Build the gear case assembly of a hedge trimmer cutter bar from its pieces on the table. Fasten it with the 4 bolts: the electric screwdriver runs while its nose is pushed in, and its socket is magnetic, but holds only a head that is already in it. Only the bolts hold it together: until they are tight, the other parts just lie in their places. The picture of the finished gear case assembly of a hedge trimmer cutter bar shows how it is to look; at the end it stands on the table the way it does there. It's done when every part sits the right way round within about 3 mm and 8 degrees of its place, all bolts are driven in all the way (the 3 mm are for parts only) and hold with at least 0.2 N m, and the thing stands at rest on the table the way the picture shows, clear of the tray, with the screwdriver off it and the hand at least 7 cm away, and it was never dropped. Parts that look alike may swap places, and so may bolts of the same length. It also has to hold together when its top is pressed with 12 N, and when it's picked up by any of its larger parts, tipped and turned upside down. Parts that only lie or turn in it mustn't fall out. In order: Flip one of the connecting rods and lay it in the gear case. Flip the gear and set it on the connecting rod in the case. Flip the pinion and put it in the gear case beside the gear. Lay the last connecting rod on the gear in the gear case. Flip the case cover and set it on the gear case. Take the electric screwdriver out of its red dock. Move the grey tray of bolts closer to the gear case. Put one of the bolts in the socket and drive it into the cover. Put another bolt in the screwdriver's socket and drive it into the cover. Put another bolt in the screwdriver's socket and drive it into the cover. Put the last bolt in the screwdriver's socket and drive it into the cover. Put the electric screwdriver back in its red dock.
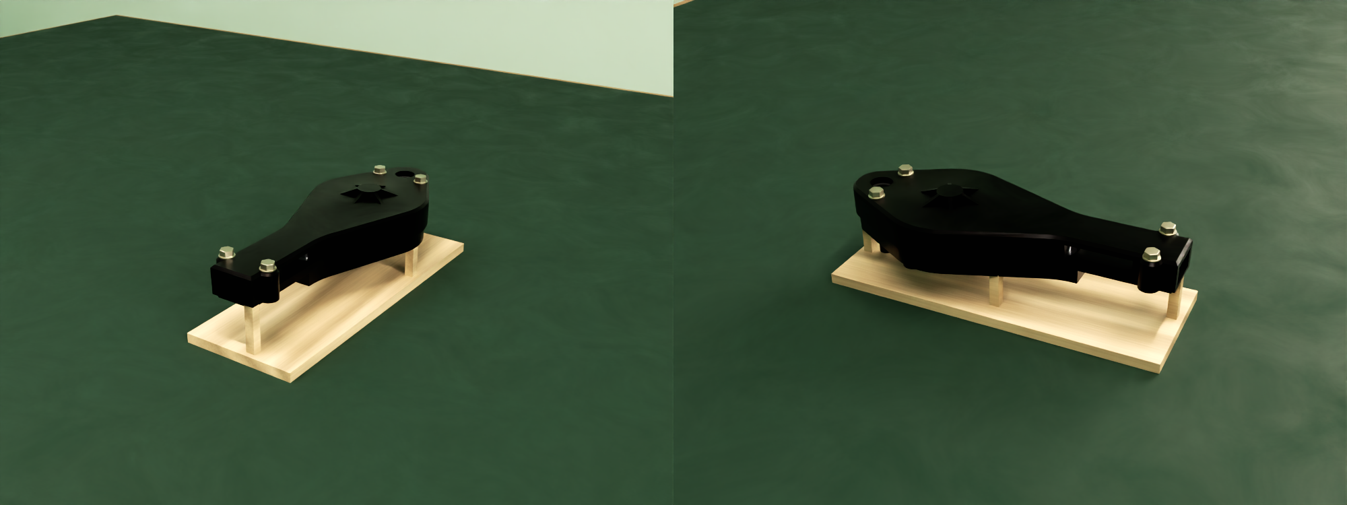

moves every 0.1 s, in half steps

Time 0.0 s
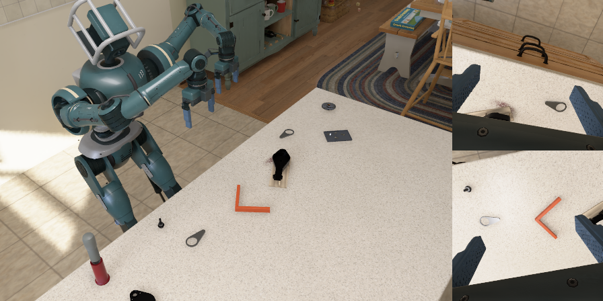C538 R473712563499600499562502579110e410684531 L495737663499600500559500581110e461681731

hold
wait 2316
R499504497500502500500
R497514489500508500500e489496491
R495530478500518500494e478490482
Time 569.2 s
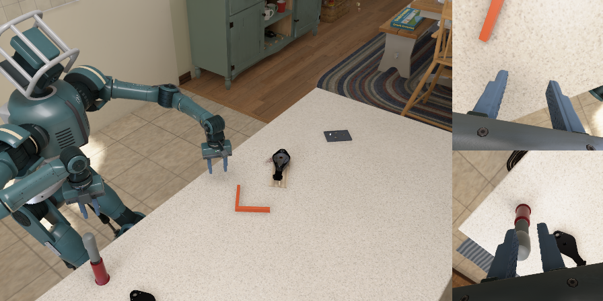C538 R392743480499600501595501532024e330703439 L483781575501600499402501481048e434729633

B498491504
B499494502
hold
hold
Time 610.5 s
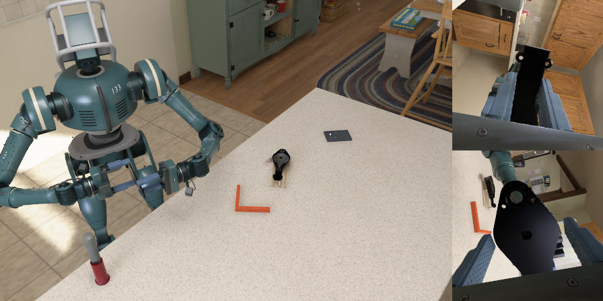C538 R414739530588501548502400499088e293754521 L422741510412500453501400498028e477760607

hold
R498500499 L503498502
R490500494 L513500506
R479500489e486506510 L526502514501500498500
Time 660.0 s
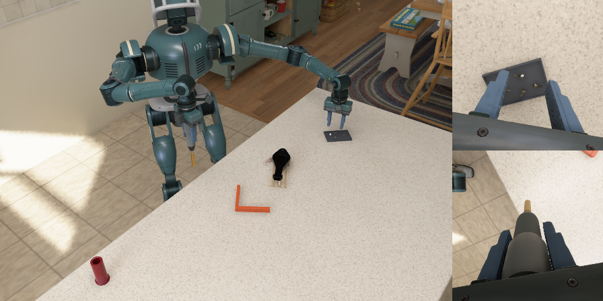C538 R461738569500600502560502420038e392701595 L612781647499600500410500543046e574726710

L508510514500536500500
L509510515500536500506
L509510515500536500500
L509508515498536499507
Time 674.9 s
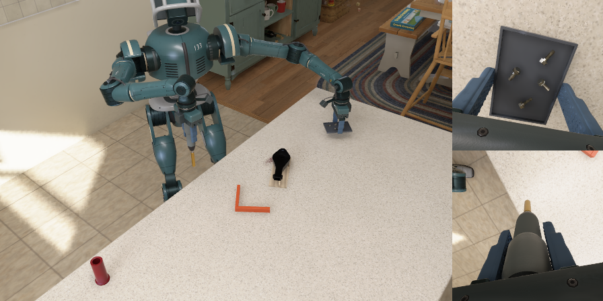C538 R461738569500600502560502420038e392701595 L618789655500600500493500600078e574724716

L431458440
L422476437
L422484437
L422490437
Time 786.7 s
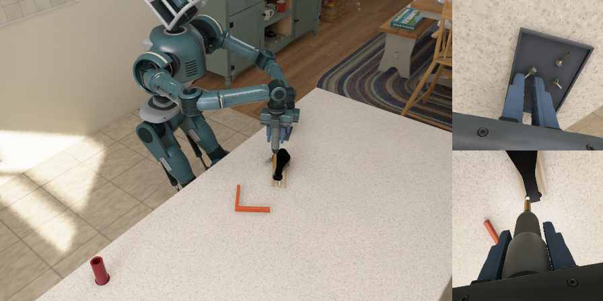C538 R540750576498600500597502476038e464702576 L561801667503599513404500527010e540740731

L502510501
L502504501
hold
hold
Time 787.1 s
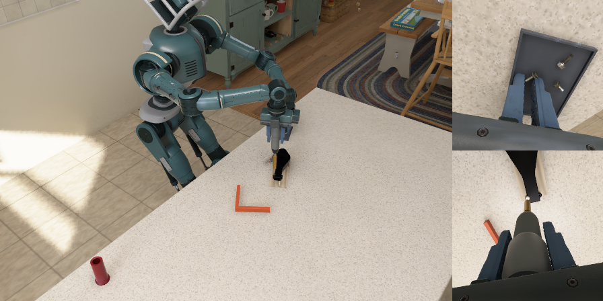C538 R540750576498600500597502476038e464702576 L561802667503599513404500527010e540741731

L500500500500500500490
hold
hold
hold
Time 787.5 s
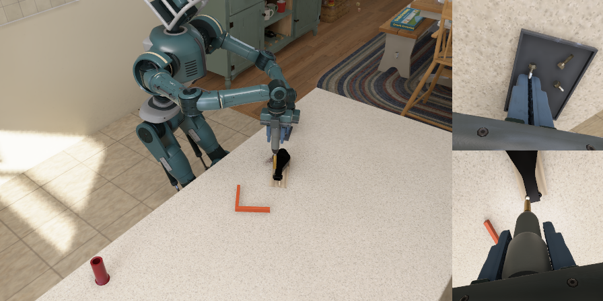C538 R540750576498600500597502476038e465702576 L561802667503599513404500527002e540741731

hold
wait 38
R500496504 L500494500
R499496509 L499482502
R499492513 L498466496496500500500
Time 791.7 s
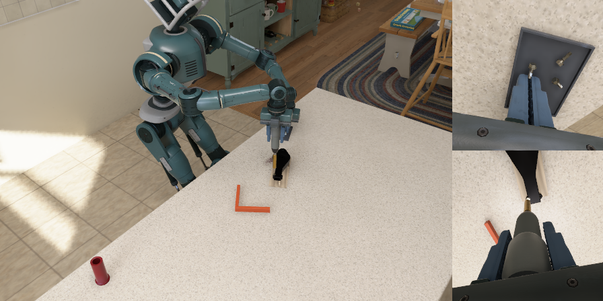C538 R540750577498600500597502476038e464702576 L561800667503599513404500527002e540740731

R500490519 L493452489488502504500
R501486529 L485452479480502509500
R498486541 L480468468473504513500
R498482548 L475484465467504515500
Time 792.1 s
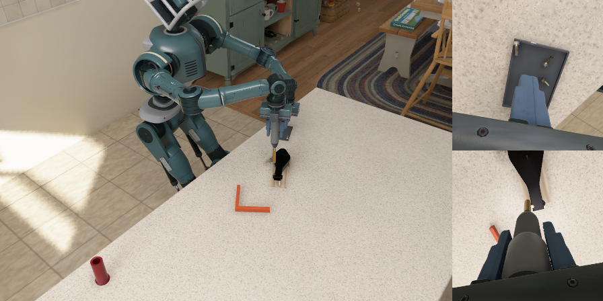C538 R540747584498600500597501476038e465701577 L558791662497600497404498529000e541739735

R499482551 L474490462466504516500
R500502488 L506502509509498496500
hold
hold
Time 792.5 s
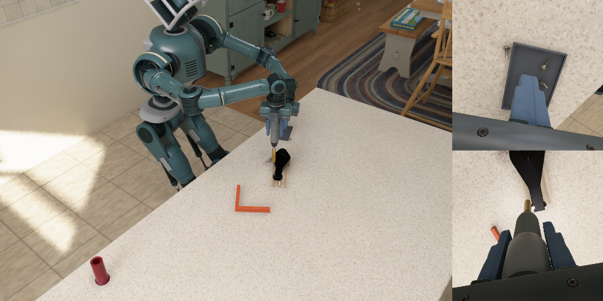C538 R540748584498600500597502476038e465701577 L558791662497600498404498528000e541739735

hold
L501500503
hold
hold
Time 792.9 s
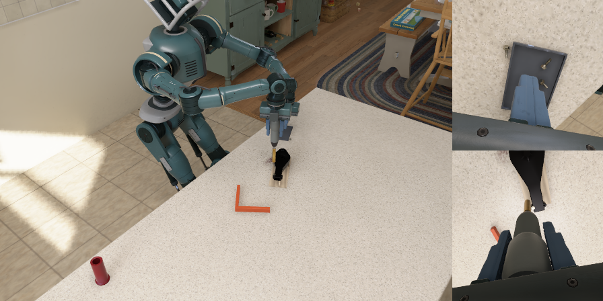C538 R540747584498600500597502476038e465701577 L558791662497600498404498528000e541739735

hold
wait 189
L505502503
L517506506
L534512510499500497500
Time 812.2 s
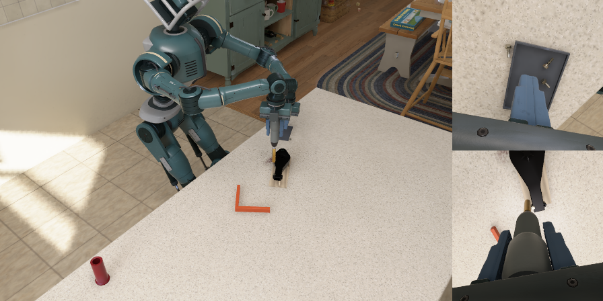C538 R540747584498600500597502476038e465701577 L559792662497600498404498528000e541739735

L554516512500500496500
L555524514
L541534509502500497500
L523538505
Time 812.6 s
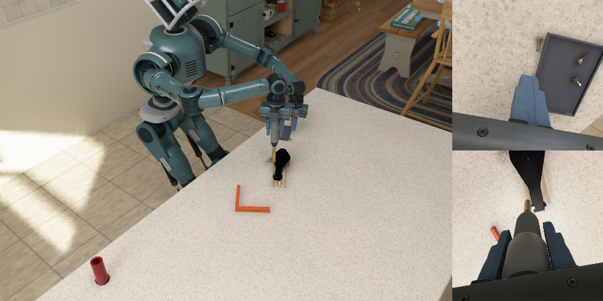C538 R540747584498600500597502476038e465701577 L570797665499600499404500528000e541738734

L508534503
L496524502
L486514503
L483506504
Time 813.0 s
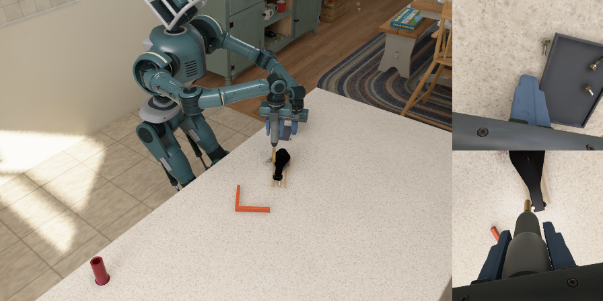C538 R540747584498600500597502476038e465701577 L570802665500600499404500528000e540740734

L481502507
L479500508
L473500509
L472494506
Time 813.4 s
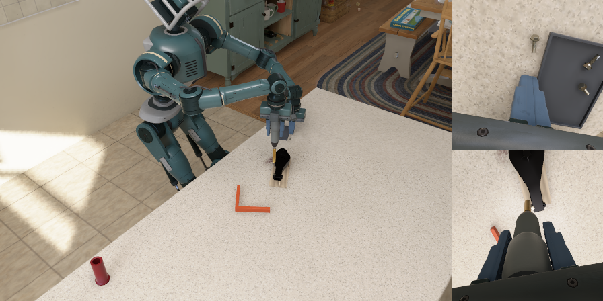C538 R540747584498600500597502476038e465701577 L567803666501600499404502528000e541741737

L481486504501502503500
L489478495502498501514
L497476482507492500507
L498480466513486499507
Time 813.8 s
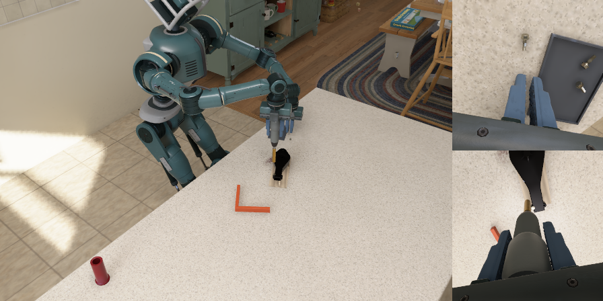C538 R540747584498600500597502476038e465701577 L564800666501600500404501527007e541740735

L504490460517480496500
L502500463515482498500
L500506474511486497500
L500508486507492497500
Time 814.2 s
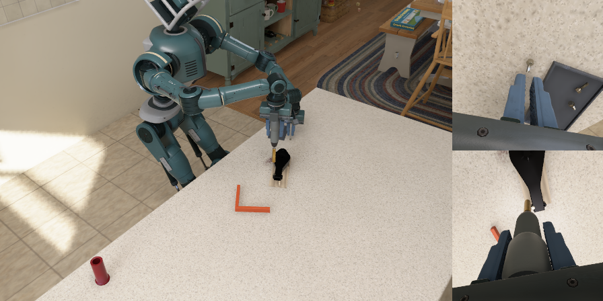C538 R540747584498600500597502476038e465701577 L565799658502599511401500514008e539738722

hold
hold
L500500500500500500500
hold
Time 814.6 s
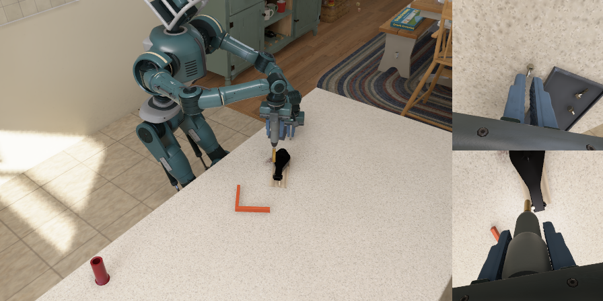C538 R540747584498600500597502476038e465701577 L565799657503599513401501513008e539738720

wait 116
L500500500
L499506497
L500514496
L501516498502500501500
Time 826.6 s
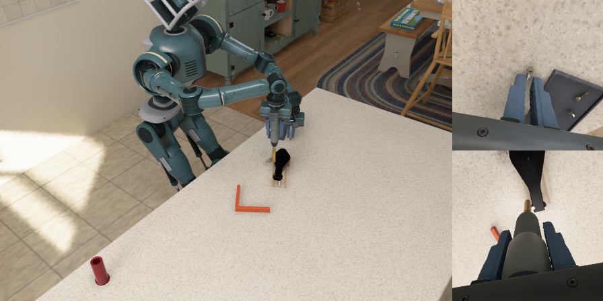C538 R540747584498600500597502476038e465701577 L565801657503599513401501513008e538738719

L502514501
hold
hold
L499502502500500500492
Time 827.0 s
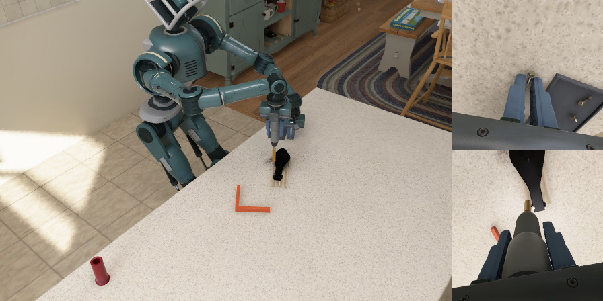C538 R540747584498600500597502476038e465701577 L565802657502599513401501513008e538739718

hold
hold
hold
hold
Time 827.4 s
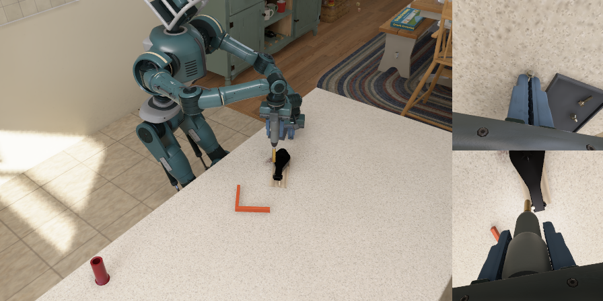C538 R540747584498600500597502476038e465701577 L565802657502599513401501513003e538739719

hold
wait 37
R499496502 L498496499
R498496506 L500486500
R500494512500502500500 L497468498496500500500
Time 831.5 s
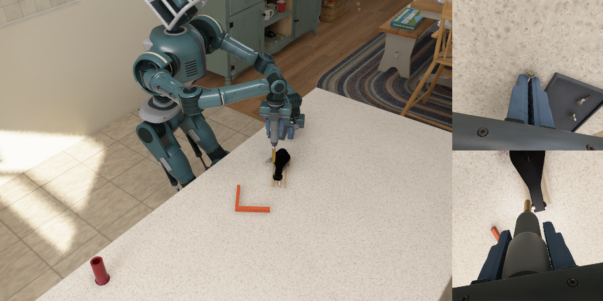C538 R540747584498600500597502476038e465701577 L565802657502599514401500513003e538738719

R499492516 L493450493488498500500
R499488523500502500500 L487448487481498500500
R498486529500504500500 L481464478471498501500
R496486536500506500500 L477480473466498502500e501524548
